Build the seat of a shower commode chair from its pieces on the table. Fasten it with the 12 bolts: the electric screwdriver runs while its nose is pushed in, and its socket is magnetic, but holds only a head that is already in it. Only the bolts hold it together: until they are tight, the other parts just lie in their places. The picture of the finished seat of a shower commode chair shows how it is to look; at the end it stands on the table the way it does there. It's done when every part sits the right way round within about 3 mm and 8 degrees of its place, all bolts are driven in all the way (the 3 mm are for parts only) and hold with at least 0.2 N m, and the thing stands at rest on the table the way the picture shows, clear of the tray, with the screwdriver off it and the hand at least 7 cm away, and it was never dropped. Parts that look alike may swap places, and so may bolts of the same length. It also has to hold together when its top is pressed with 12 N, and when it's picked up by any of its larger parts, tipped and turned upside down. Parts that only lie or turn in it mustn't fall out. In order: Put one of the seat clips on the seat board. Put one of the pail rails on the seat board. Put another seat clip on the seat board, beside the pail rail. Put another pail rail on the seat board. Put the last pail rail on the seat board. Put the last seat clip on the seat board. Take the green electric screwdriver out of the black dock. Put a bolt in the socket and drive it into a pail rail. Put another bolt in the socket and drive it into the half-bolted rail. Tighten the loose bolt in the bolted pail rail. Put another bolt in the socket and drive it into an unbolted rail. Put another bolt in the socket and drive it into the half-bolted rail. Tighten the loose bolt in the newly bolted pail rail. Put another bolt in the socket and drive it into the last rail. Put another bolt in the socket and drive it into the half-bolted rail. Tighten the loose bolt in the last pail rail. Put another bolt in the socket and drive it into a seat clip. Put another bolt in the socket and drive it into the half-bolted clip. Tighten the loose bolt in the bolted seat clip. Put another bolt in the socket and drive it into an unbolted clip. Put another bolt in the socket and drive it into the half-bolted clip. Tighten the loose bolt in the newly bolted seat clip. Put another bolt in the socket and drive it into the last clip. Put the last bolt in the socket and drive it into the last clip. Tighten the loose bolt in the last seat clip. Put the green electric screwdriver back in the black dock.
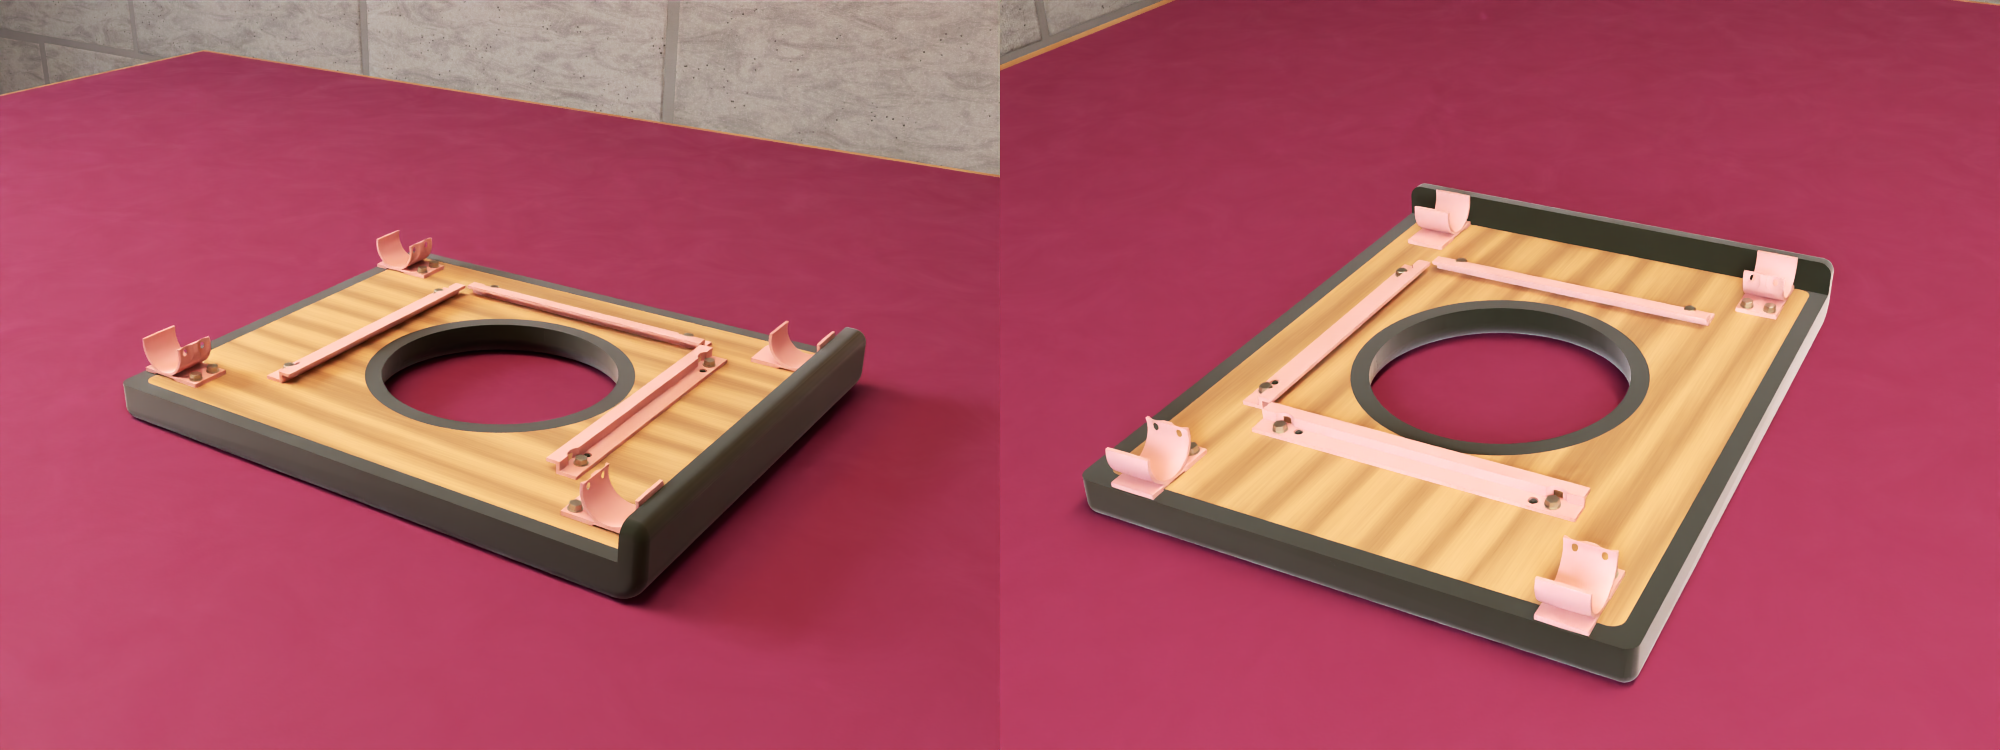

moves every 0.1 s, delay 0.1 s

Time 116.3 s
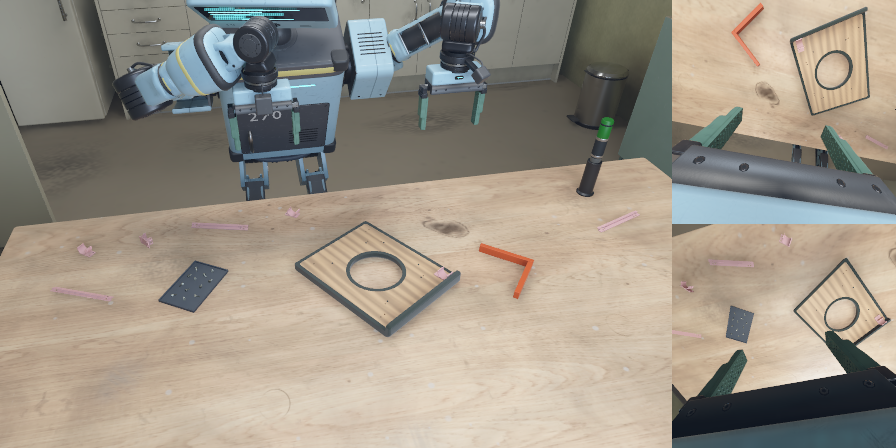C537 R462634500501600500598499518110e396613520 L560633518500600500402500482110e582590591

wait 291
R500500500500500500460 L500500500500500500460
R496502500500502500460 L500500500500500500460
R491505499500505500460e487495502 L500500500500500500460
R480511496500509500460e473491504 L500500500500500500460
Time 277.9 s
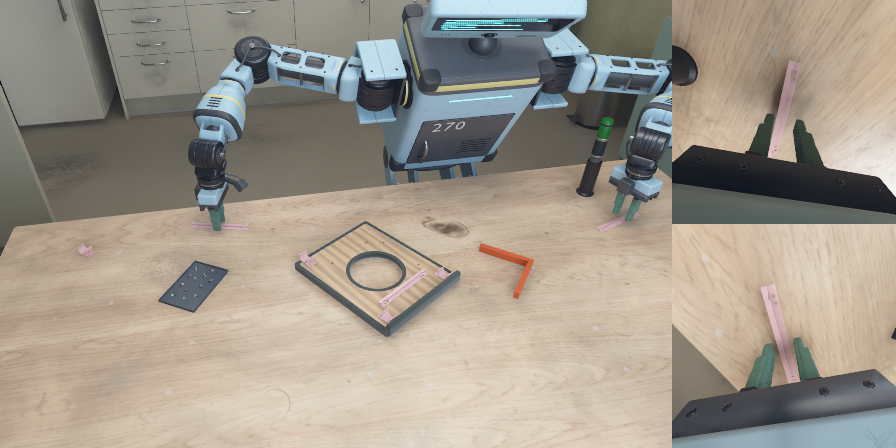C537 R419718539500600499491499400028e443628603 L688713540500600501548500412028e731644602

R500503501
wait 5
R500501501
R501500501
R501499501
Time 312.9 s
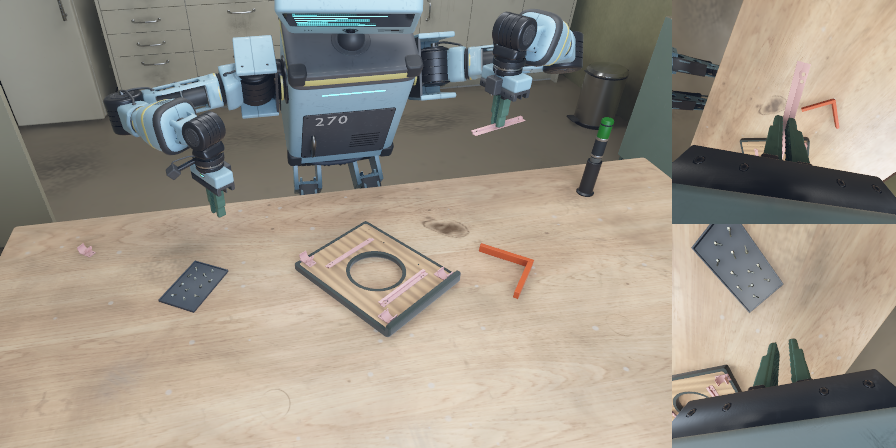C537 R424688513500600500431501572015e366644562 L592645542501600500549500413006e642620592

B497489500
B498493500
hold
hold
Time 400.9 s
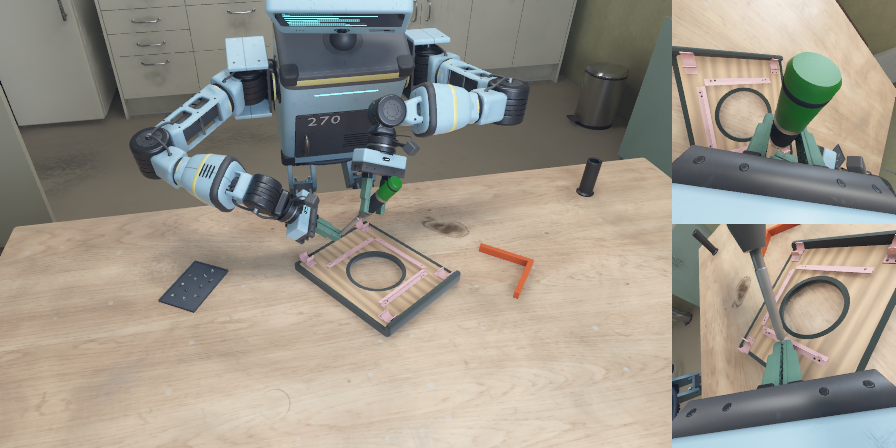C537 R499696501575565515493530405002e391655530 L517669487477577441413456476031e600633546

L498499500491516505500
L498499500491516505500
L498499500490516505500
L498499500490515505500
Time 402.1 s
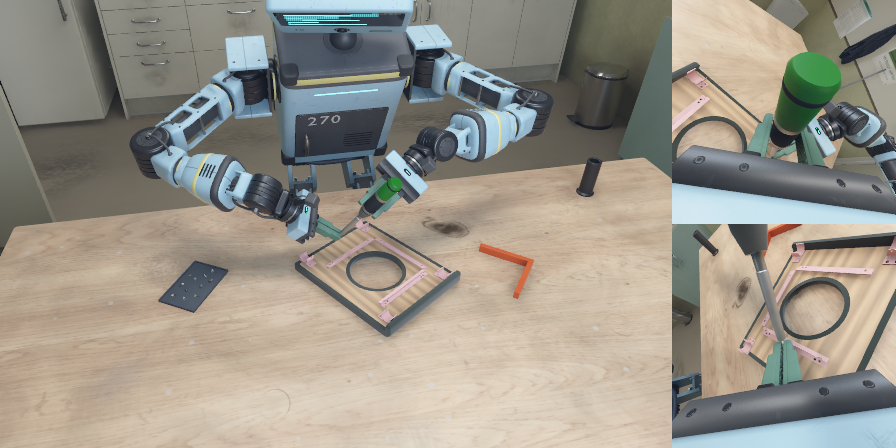C537 R499696501575565514493530405002e391655531 L514668487426544449433442547031e618646559

hold
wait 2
L501499500
hold
hold
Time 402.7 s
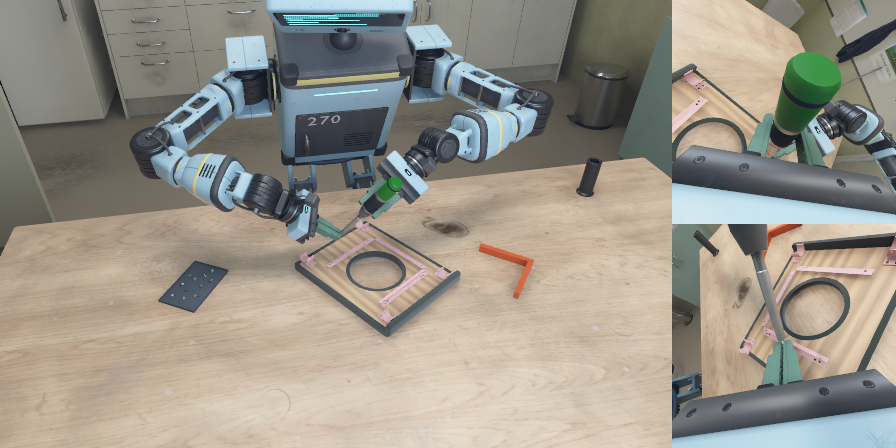C537 R499696501575565514493530405002e391655531 L514668487426543449433442547031e619646559

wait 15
L500500500
hold
R500501500500500500514
R500501500500500500508 L500499500
hold
hold
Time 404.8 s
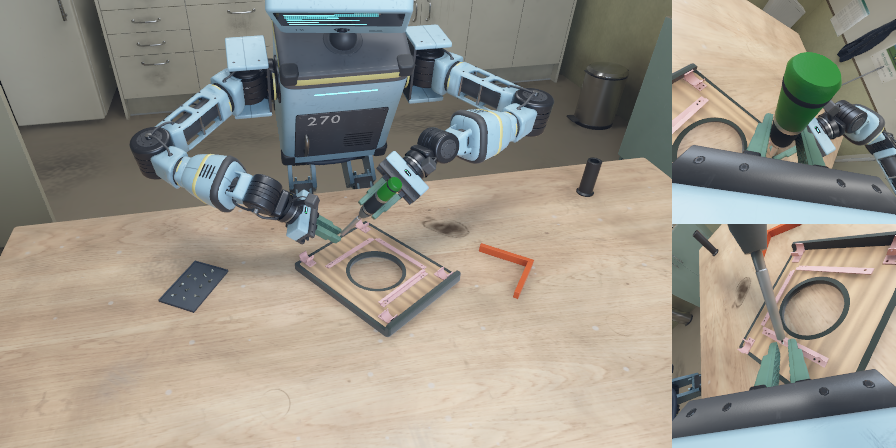C537 R499697501575565514493530405009e391655531 L514668487426544449433442547031e618645559

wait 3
R497497500
R493494500
R487492498496496500500 L500500503499499499500
R480492496489490501500 L500501506499496497500
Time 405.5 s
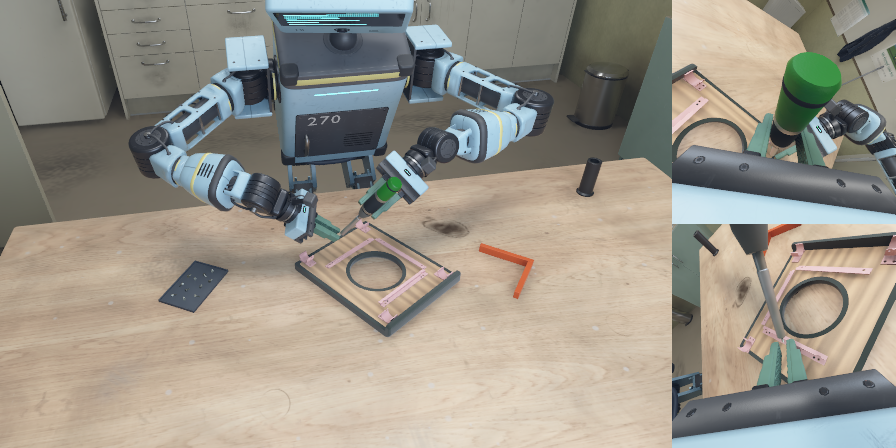C537 R497695501575565514493529405009e389654532 L514668487426544449433443547031e618645559

R474497493482484502500 L501502511498491492500
R472503493476478503500 L502502516497487488500
R471506492474475503500 L502501519496483486500
R470506490474474503500 L502501521496481484500
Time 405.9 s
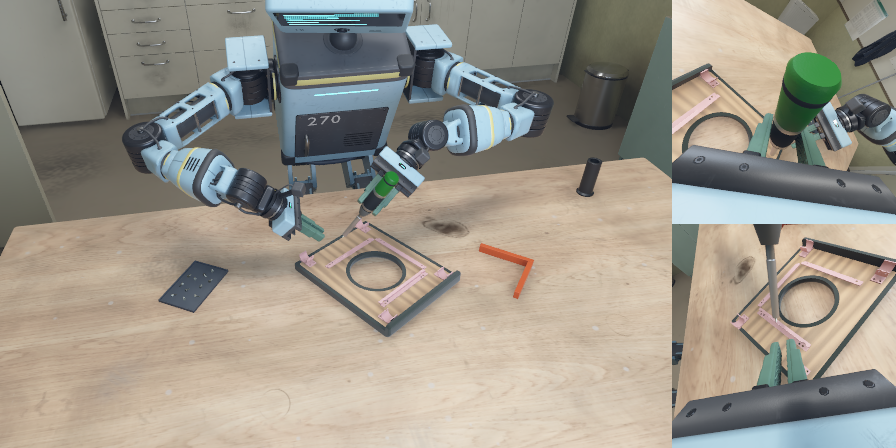C537 R486694498569571513519500402009e384653535 L515669493441551437420454538031e617646557

R471505489475473503500 L502501523496481483500e476488480
R472505490476472504500 L503502524497481483500
R473506491477471504500 L505502525497481483500
R473505491477470504500e495495504 L506501527498481482500
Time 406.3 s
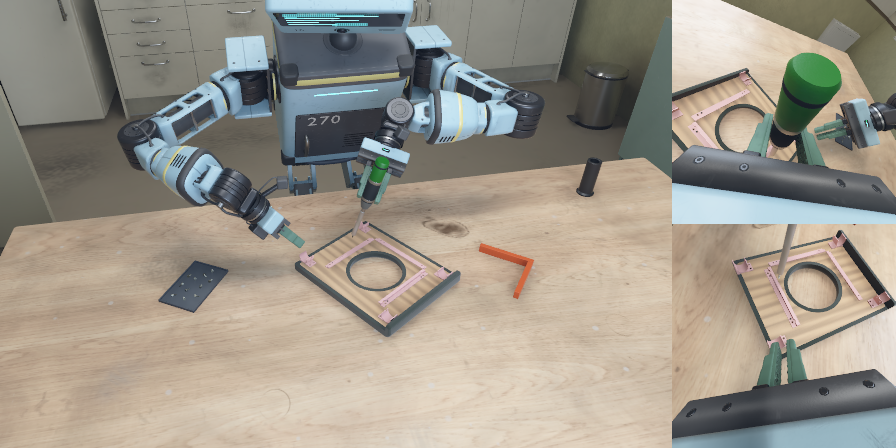C537 R474697494560579512556469423009e382653537 L516670502475557422404477514031e605641548

R472505491478470504500 L505503524498483484500e457481479
R471505491479469504500 L503508519498486487500e461479484
R471506491480469504500 L502513512499491491500e472482490
R472506492480468505500 L501516505e484486495
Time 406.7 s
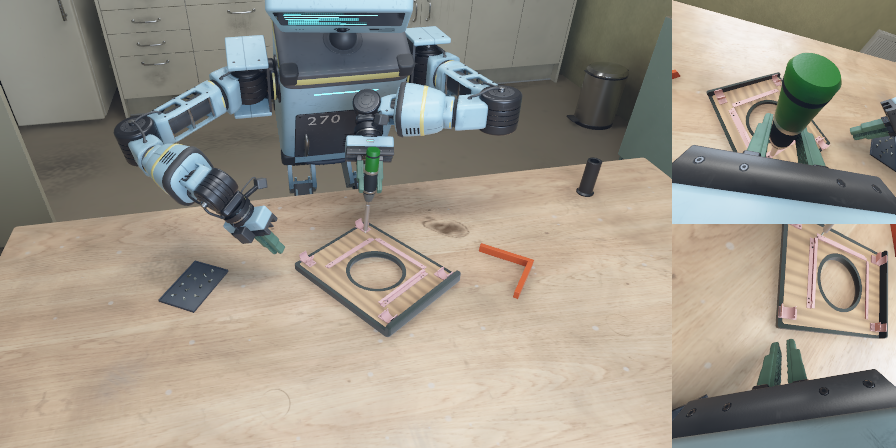C537 R461699490550586510583455469009e379651540 L518672512505557418400498492031e589634542

R472506493482468505500e495499504 L500514501501499498500e493490498
R472504493483467505500 L500508500e496492499
R471502491483467505500e496494504 L500503500
R471505493485466506500
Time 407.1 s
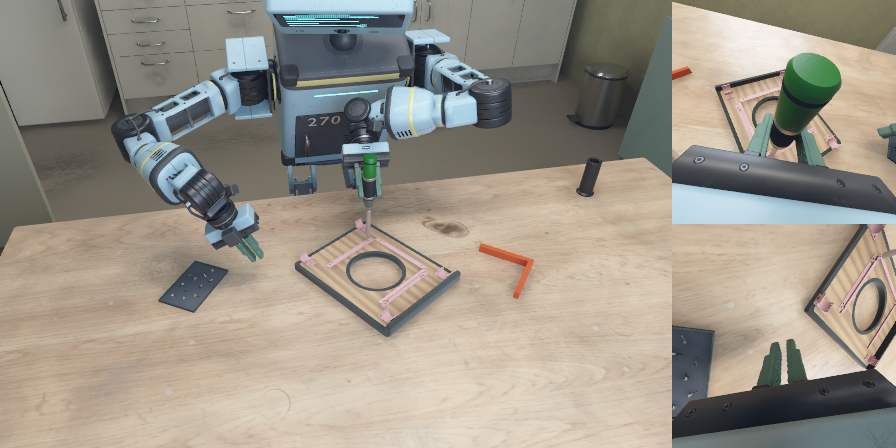C537 R449702487540591508588459523009e377651541 L518678512508557418400501490031e587630541

R472501491485466505500
R472508494487465506500
R471505492488465506500
R470504493489465506500
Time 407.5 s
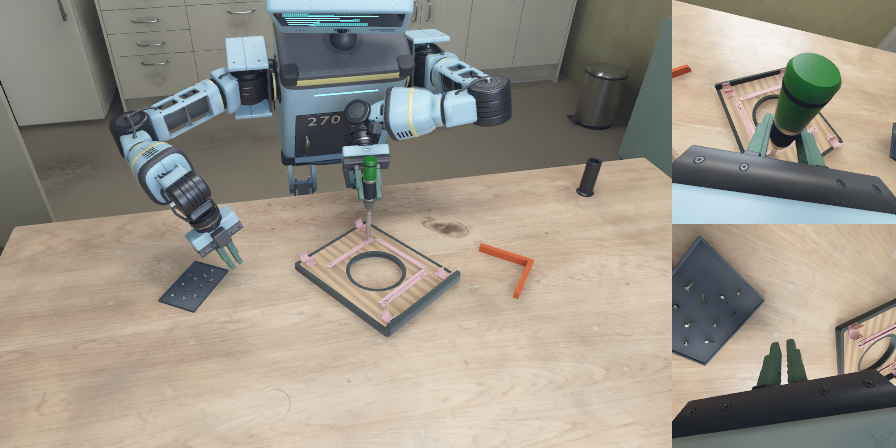C537 R435704483527596505561478576009e376650543 L518678512508557418400501491031e587630541

R470503492489465506500
R471502492490464506500e497495502
R471503491492464507500
R471505490493464507500
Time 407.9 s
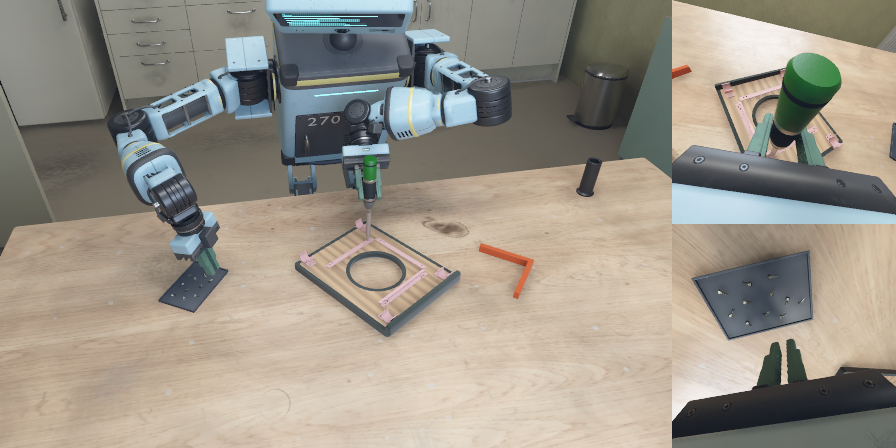C537 R424705479518598503522493597009e375649544 L518678512508557418400501491031e587630541

R471505490494464507500
R470504491495464507500
R472504492496465507500
R474506493497468507500e499497501
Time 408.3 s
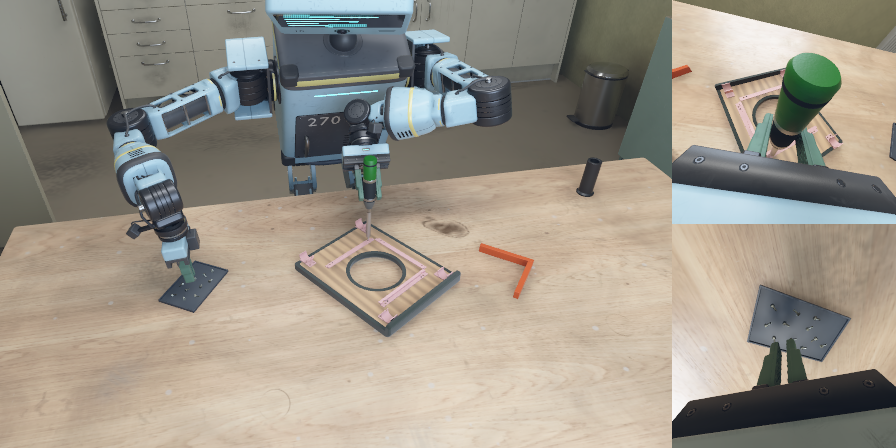C537 R410707475505600501463501593009e375649544 L518678512508557418400501491031e587630541

R482511495498477505500
R491515497498488502500
R498515499499496501500
R500510500
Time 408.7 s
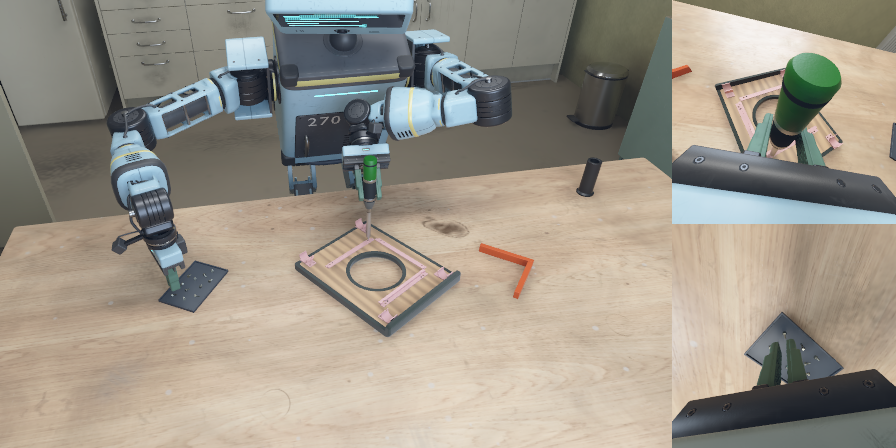C537 R405712473501600499443501582009e375649544 L518678512508557418400501490031e587630541

R501505501
hold
hold
R500500500
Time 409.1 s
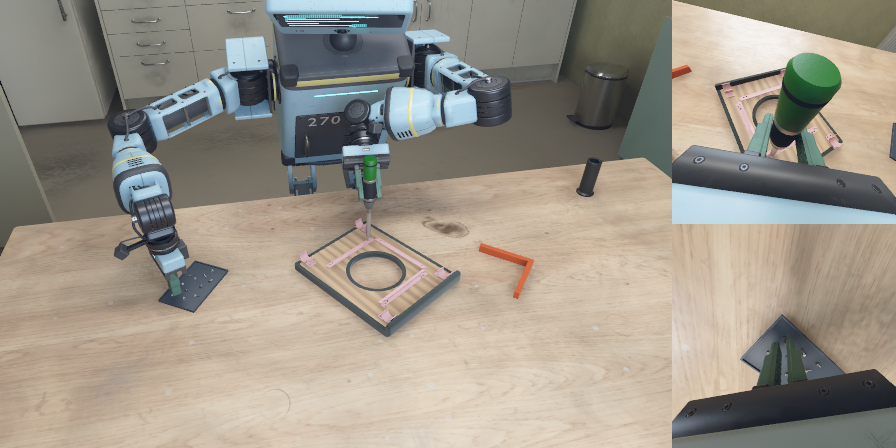C537 R405714473500600499444501583009e375650544 L518678512508557418400501491031e587630541

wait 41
R500500500500506500500
R501500500500517500500 L499500501e498495500
R502501500500525500500 L500501501e497491500
R502503500500528500500e502502498 Le498490501
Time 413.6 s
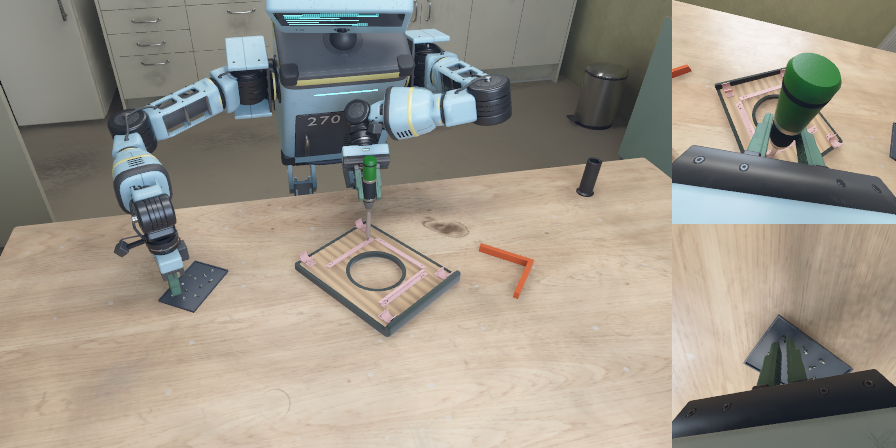C537 R405715473500600499468501595009e375650544 L518678512508557418400501490031e586628541

R502505501501522500500 Le498491501
R501503499500511500500 L499499500e497488501
R500508501e500504499 Le496492500
R500505500 L500502500e497491501
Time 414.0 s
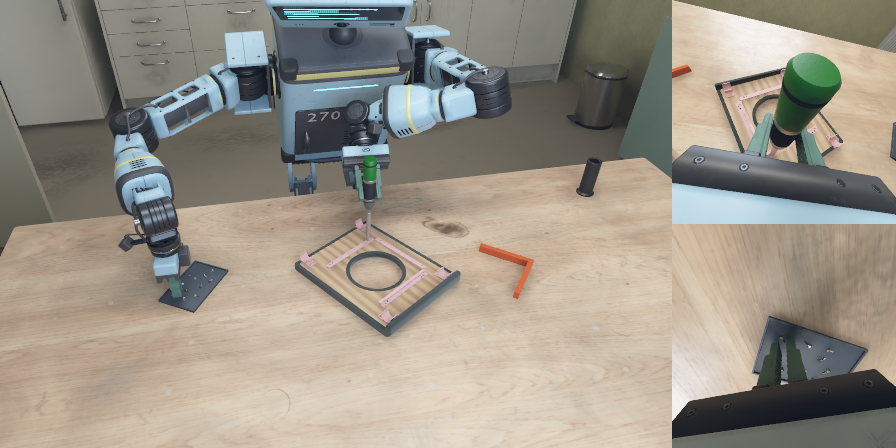C537 R406716473500600499483501598009e376649544 L518678512508557418400500490031e585624541

R500505502e498507500 L500503501
R500500499 L500498500
R501501499
L500502500
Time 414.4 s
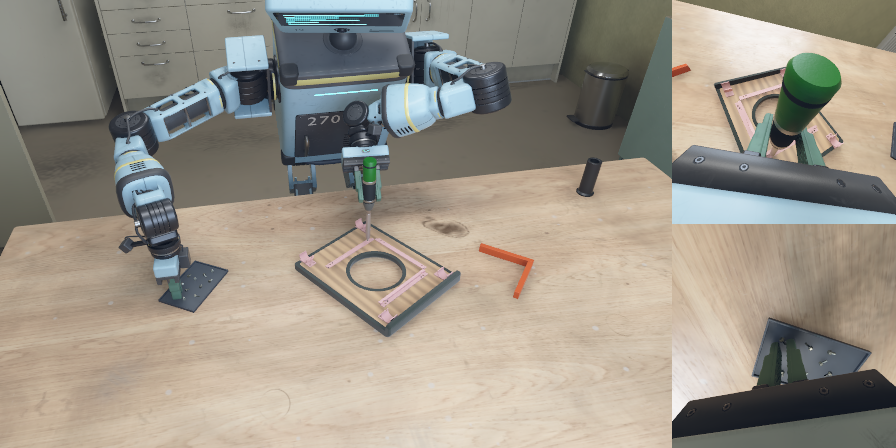C537 R406717473500600500482500598009e376651543 L518679512508557418400501490031e585622542

R500500501500500500491 L500500500
hold
R500500500
hold
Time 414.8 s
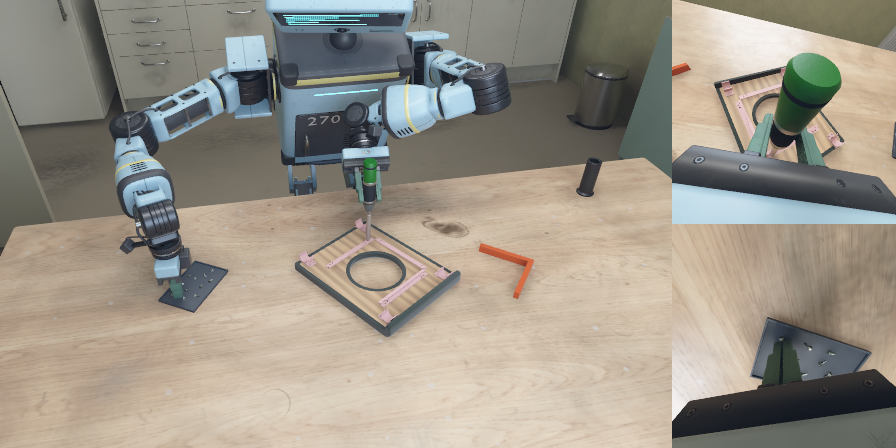C537 R406717474500600500482500598001e376651543 L518679512508557418400501491031e585623541

hold
hold
hold
hold
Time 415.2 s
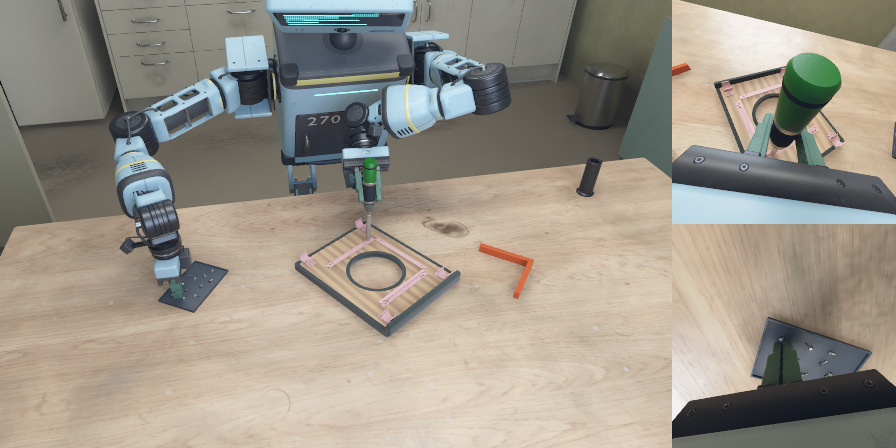C537 R406717473500600500482500598002e376651543 L518679512508557418400501491031e585623541

hold
R500500500500500500515
R500500500500500500506
hold
hold
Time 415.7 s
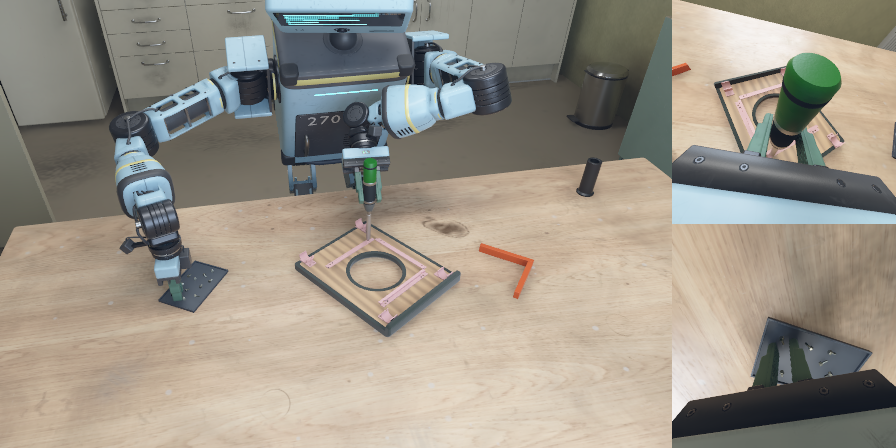C537 R406717473500600500482500598005e376651543 L518679512508557418400501490031e585623541

R500500500500500500495
hold
hold
hold
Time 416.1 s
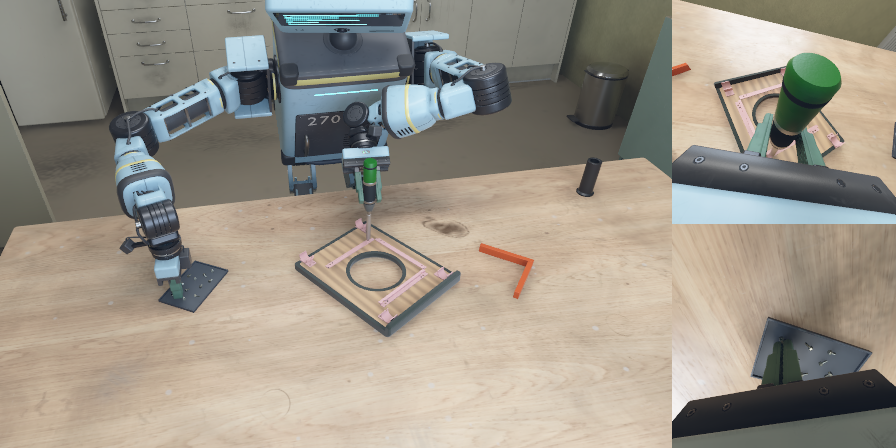C537 R406717473500600500482500598002e376651543 L518679512508557418400501490031e585623541

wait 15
L499500501
L498500502
L498500502
L499500502
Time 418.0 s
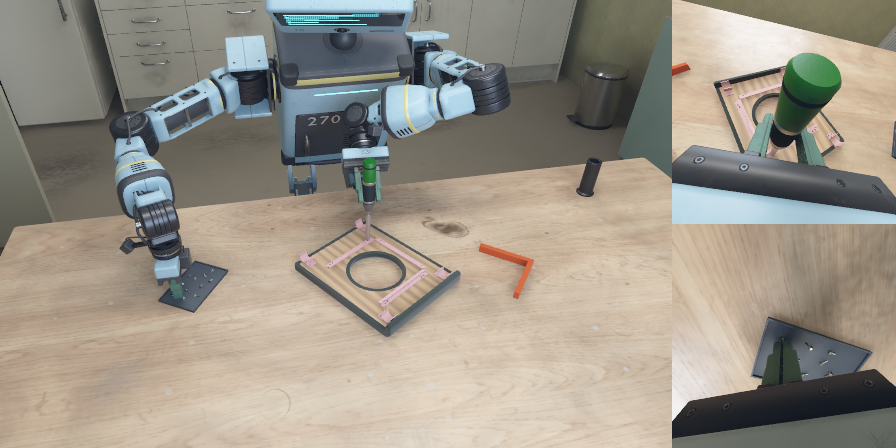C537 R406717473500600500482500598002e376651543 L517680512508557418400501490031e584623541

L500501502
hold
L500501501
hold
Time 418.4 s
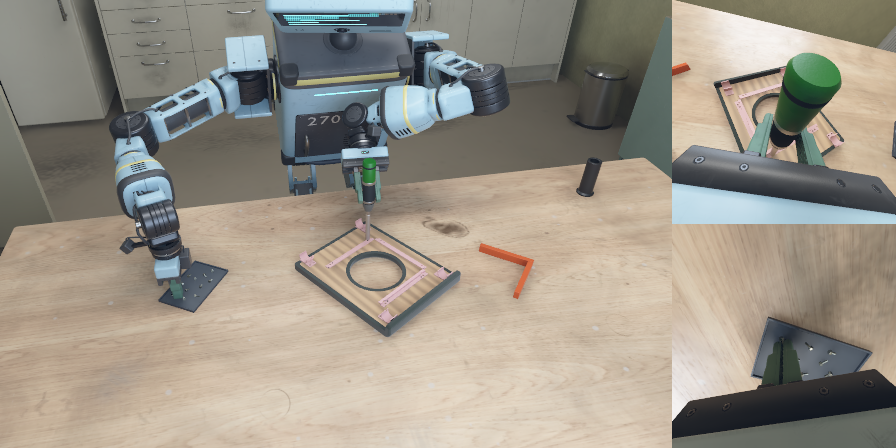C537 R406717473500600500482500598002e376651543 L518680513508556418400501490031e584623541

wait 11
L501501499
L502501498
L503500498
L502500497
hold
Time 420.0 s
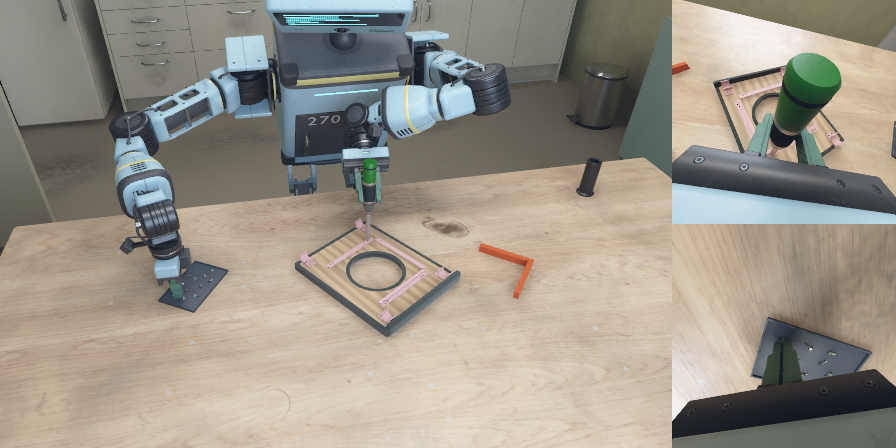C537 R406717473500600500482500598002e376651543 L518680512508557418400500491031e585623541

L501500498
L500500500
L500500501
hold
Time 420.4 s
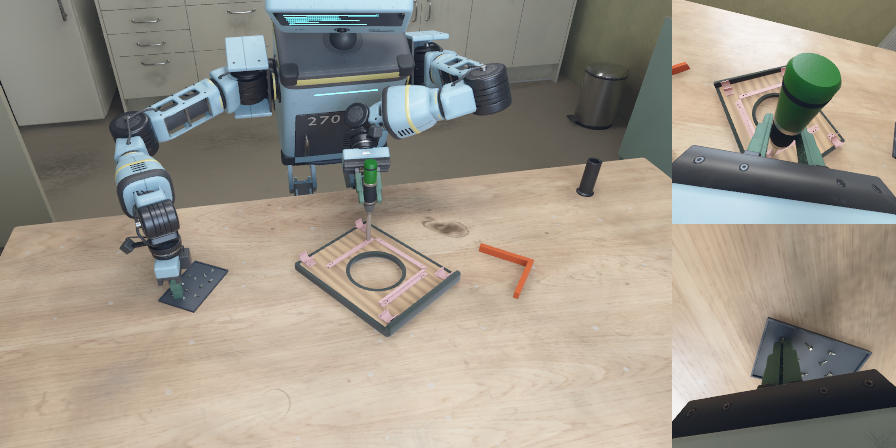C537 R406717473500600500482500598002e376651543 L518680512508557418400500491031e585623541

L500500501
hold
L500500500
hold
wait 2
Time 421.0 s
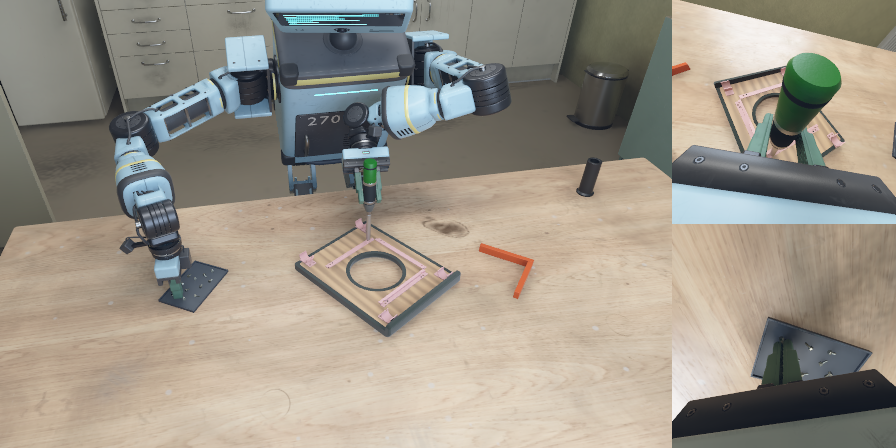C537 R406717473500600500482500598002e376651543 L518680512508557418400500491031e584623541

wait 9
L499500499
L498500499
L498501500
L498500500
hold
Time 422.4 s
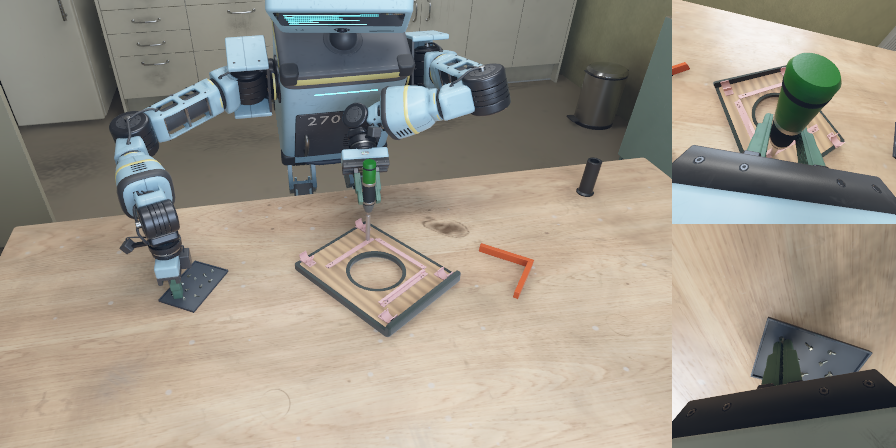C537 R406717473500600500482500598002e376651543 L517680512509557418400501490031e584623541

hold
L500500501
L501500501
hold
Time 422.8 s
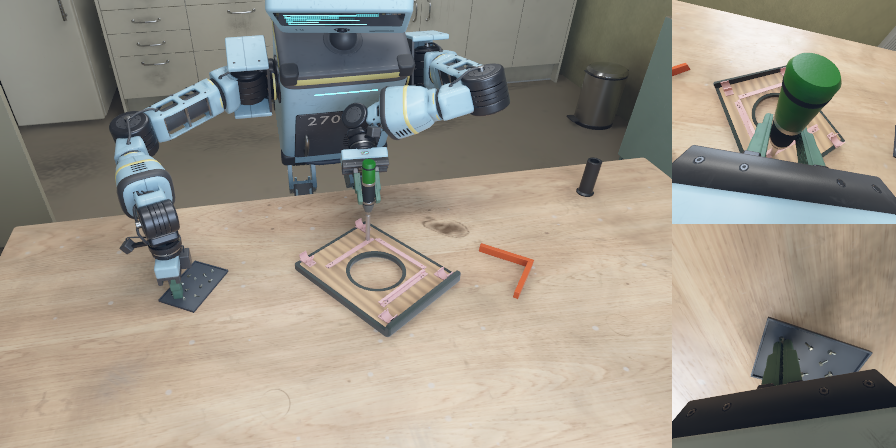C537 R406717473500600500482500598002e376651543 L517680512508557418400501491031e584623541

hold
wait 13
R500496501
R500490501 L500501500
R501482500500501499500 L501503500
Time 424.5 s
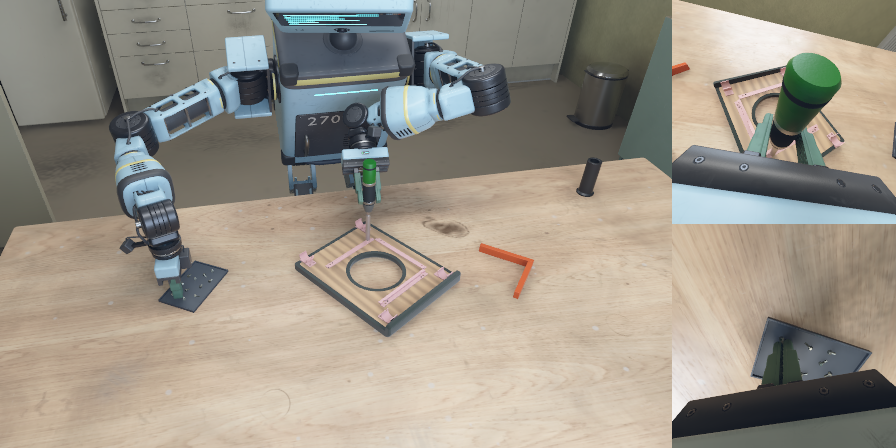C537 R406716474500600500482500598002e375650544 L518680512508557418400501490031e584623541

R504476500500503499500 L501505500
R512478501501511497500 L501506500
R522485503502520495500 L501506499
R531492505502528493500
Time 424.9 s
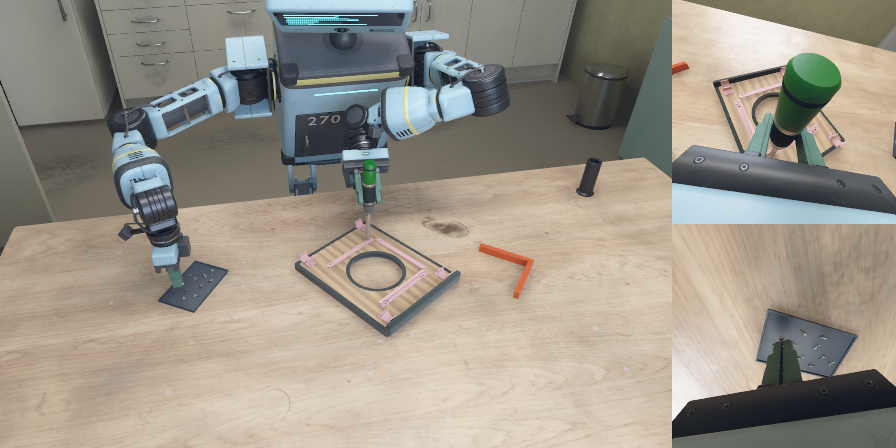C537 R410707474503600500494500600002e375649543 L518681512508557418400500491031e584624541

R536497506503533492500
R538500508505535492500e503501496 L501505499
R538500508506535492500
R537499508507535491500 L501505500
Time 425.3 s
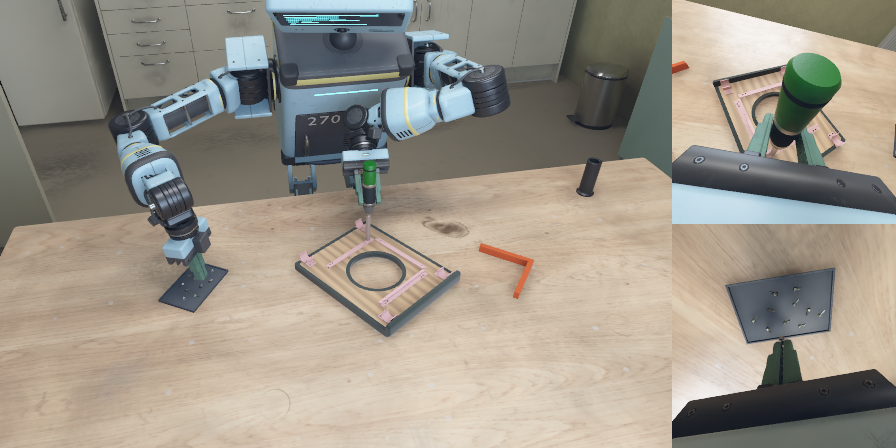C537 R427705478516599501547491588002e377649542 L518681512508557418400500491031e584624541

R537499507508535491500
R537498507510534492500
R537497507511534492500 L501505499
R538497507511534492500e506502495
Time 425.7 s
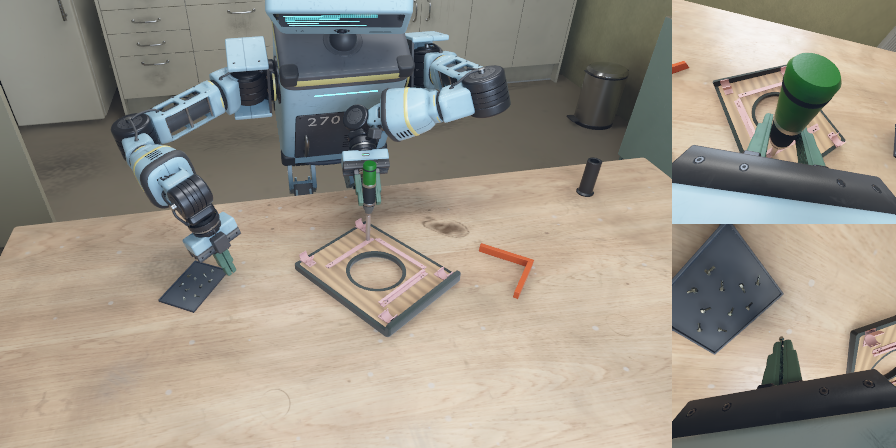C537 R441705481528596503578476557002e379652540 L518681512508556418400500491031e584624541

R538497508512534492500
R537497507514533492500 L500505499
R535498506515532492500
R536499506516532493500 L500502500
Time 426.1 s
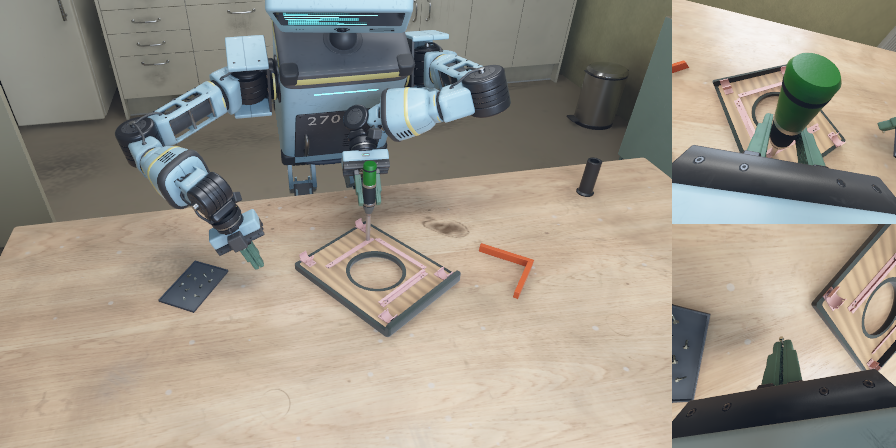C537 R457703484540591504591459508002e382654537 L518681512508557418400500490031e584624541

R537500507517532493500e508504493 L501498500
R537499508518531493500 L501498500
R537498508518531492500
R537498508519530493500
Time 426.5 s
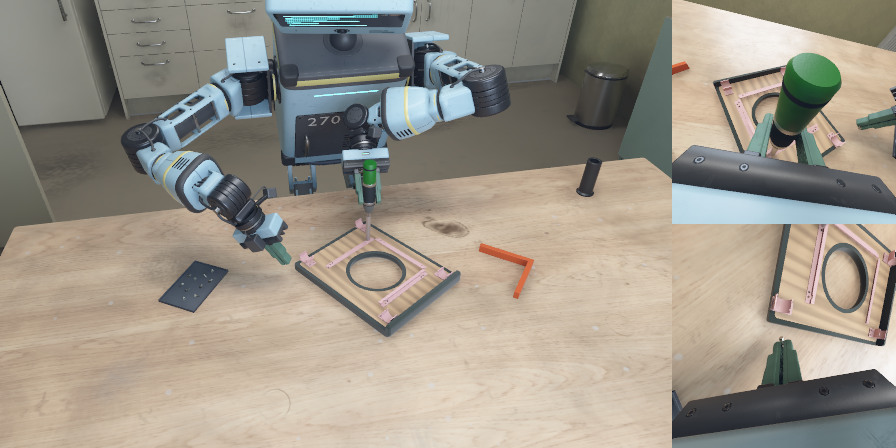C537 R473703487552585505578456456002e386656534 L518680512508557418400500491031e584624541

R537497509521529493500 L500501500
R537497509522529493500
R536497508523528493500e512505493
R536497507523527493500
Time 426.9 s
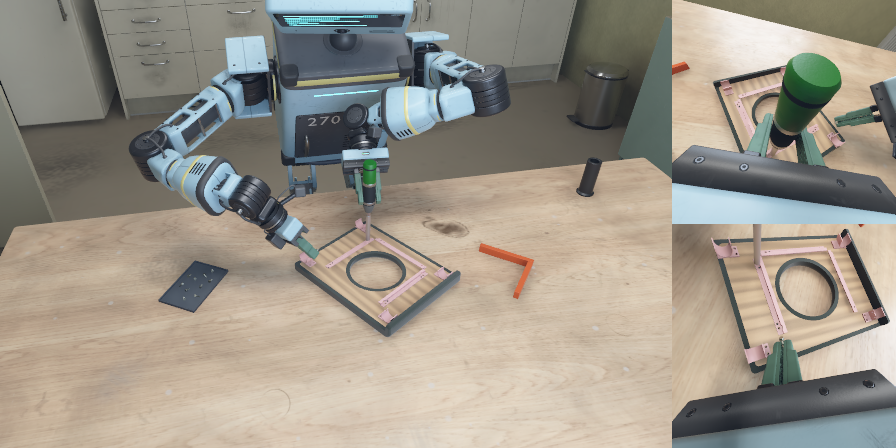C537 R489702491563578506545470416002e392659531 L518680512508557418400500491031e584624541

R535498507522525494500
R531506507519519495500
R524512505513513496500
R516517503507508498500
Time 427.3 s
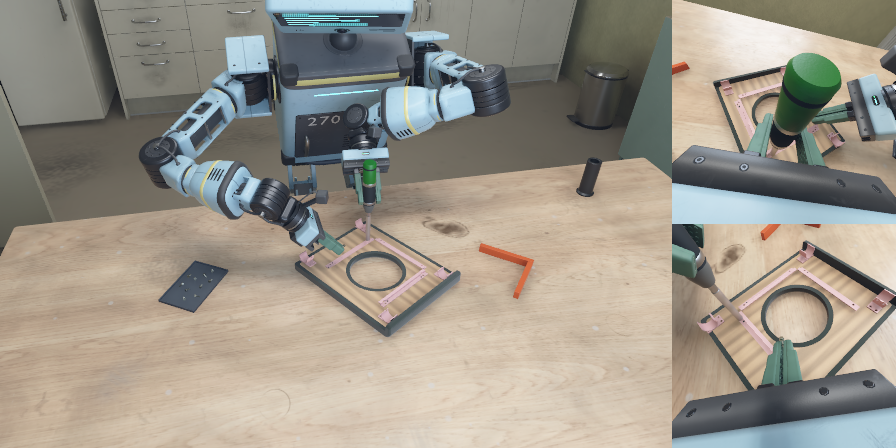C537 R503703494571570507514496401002e398663528 L518680512508557418400500490031e584624541

R509518501
R505514501
R503509500
R501507499
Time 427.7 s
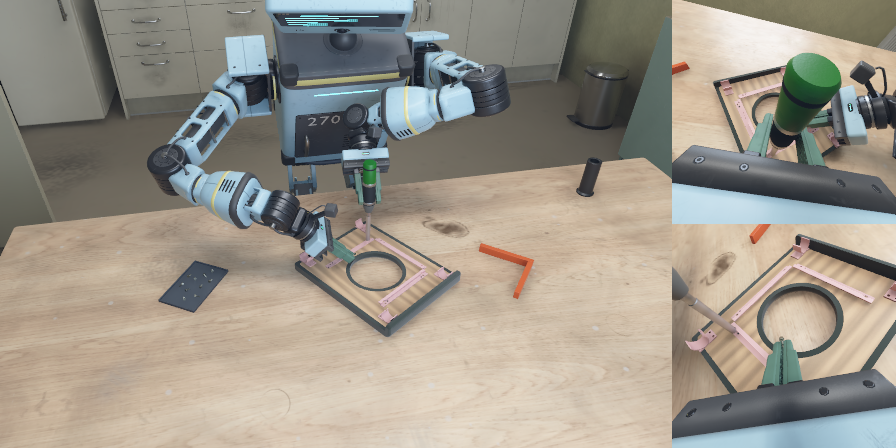C537 R507709495572569506509500400002e400666528 L518680512508557418400500491031e584624541

R500507499
R499505499
hold
hold
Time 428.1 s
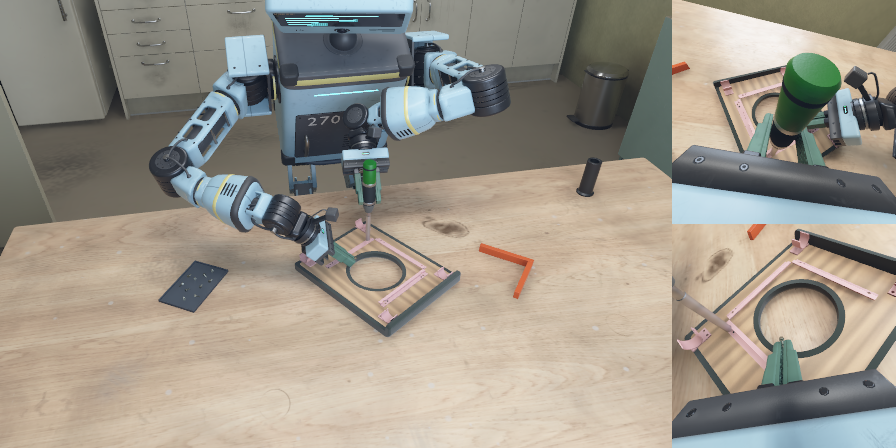C537 R507711494572569506509499400002e400667528 L518680512508557418400500491031e584624541

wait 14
R499503500
R499504499
hold
hold
hold
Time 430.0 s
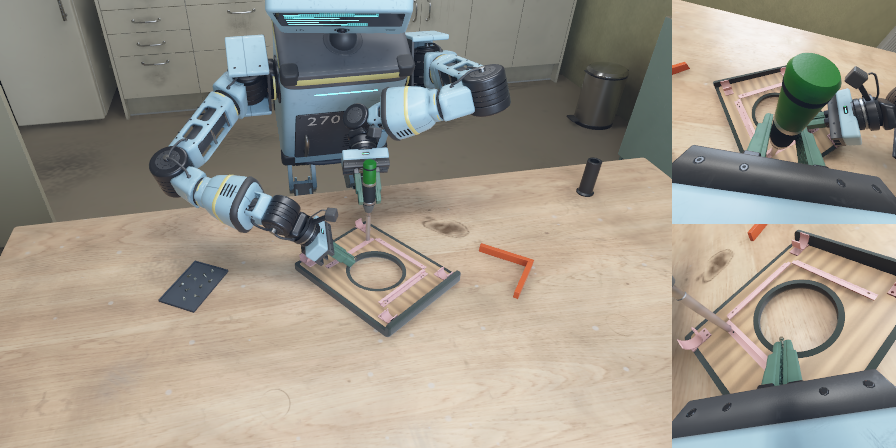C537 R507711494572569506509500400002e400667528 L518680512508556418400500491031e584624541

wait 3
L500500500
L500497500
L500493499
L500489499
L500488500
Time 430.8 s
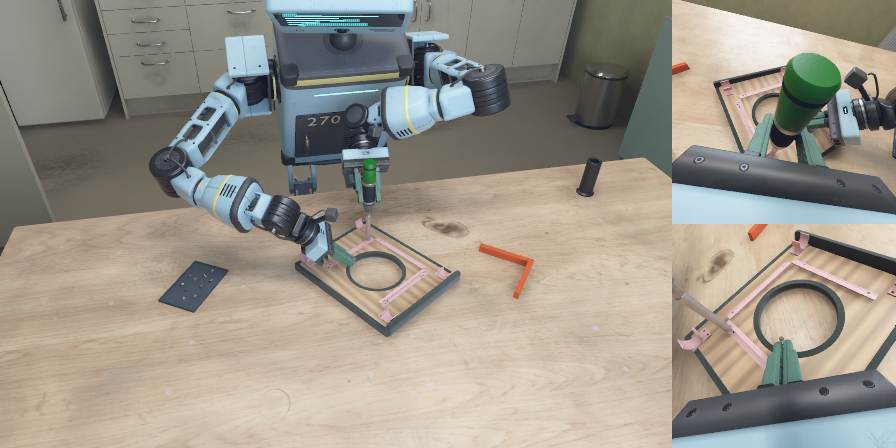C537 R507711494572569507509500400002e400667528 L518678512508557418400501491031e585622542

L501487500
R499503499 L500484499
R499499499 L500485499
R498494499e499493498 L500487498500499501500
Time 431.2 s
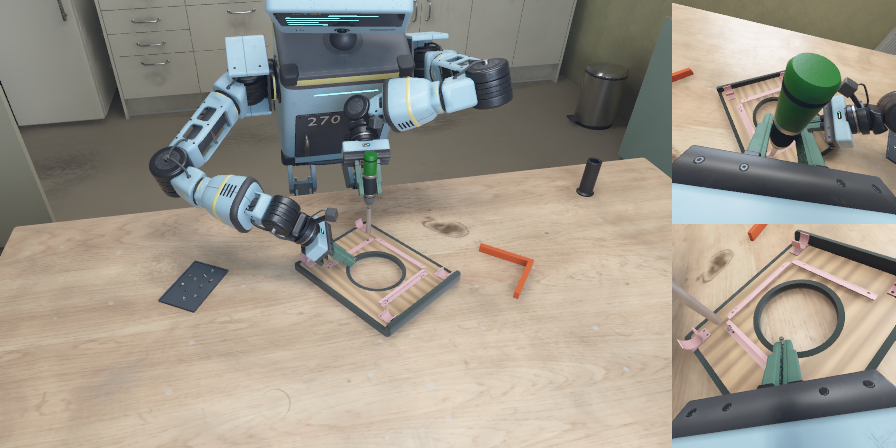C537 R507711494572569507509500400002e400667528 L518673512508557418400500491031e586619543

R496483501503502500500 L501489491504495505500
R492473504507504500500 L502490482509491510500
R483468511514508499500 L504492475513487514500
R476469518521511499500 L505494471515484515500
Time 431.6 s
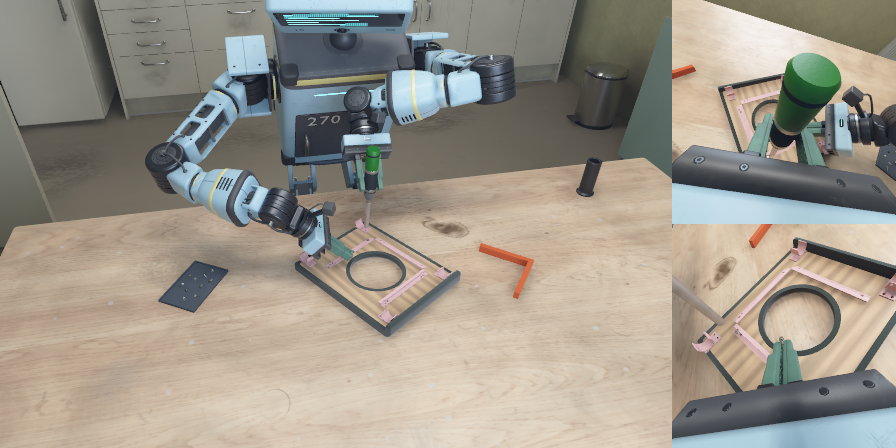C537 R503701496573568509503511401002e396662529 L519668505510568427403489477031e590619544

R481480516518510499500 L505494469516482514500
R493493510512506499500 L504494469516481514500
R502501506 L504494470515480513500
R505503503 L505495472514480511500
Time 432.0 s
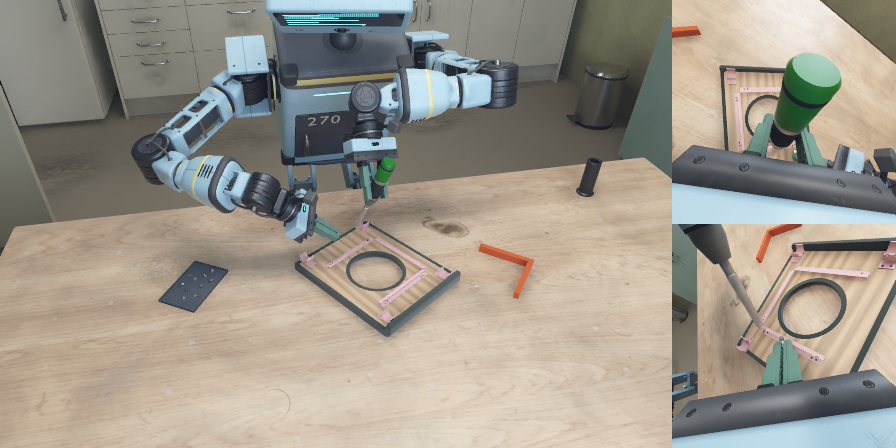C537 R498696501575565514493529405002e391661532 L521667493511584446415480451031e588623543

R504503502500500500500 L502497481510485507500
L498502492506492504500
L496504499502497501500
L497503501500499500500
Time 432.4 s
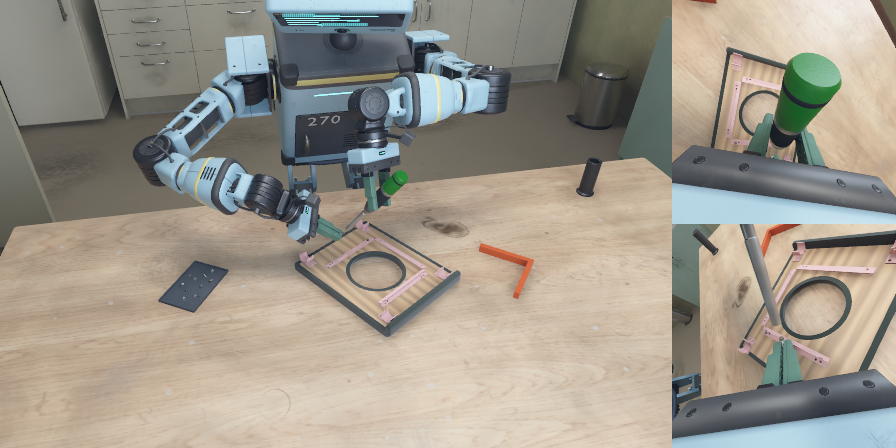C537 R500697501575565514493530405002e391661532 L521667487512591461428480434031e584624541

L498501501
hold
hold
hold
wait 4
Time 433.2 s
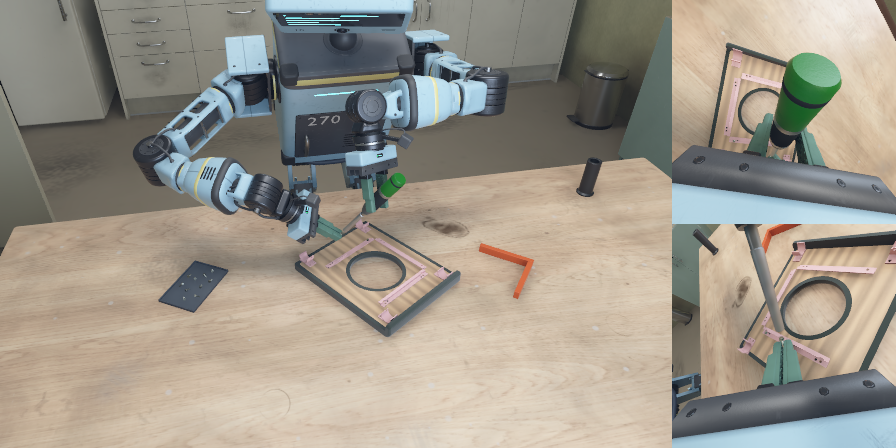C537 R500697501575565514493529405002e391661532 L520667487512591460428480433031e584624541

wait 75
L499500501
L499503503
L498504504
R500499500 L498503502
L498503501
